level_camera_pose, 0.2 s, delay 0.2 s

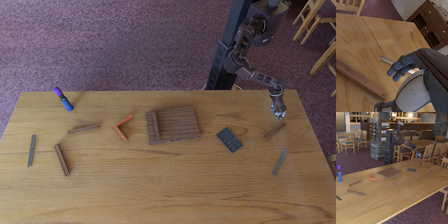R 646 1027 632, 0 100 -1, 50 -1 -87, 44, tips 13 11 104, 20 68 105, 5 68 106, -8 34 55, -18 33 50. Base. Camera 1180, 1 85 52, 100 -2 0
R662757408500600499550499413044t500500500i500500500m500500500r500500500l500500500 B500500500

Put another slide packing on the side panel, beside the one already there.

R662758406500600500550500413044r500500499 B543475500
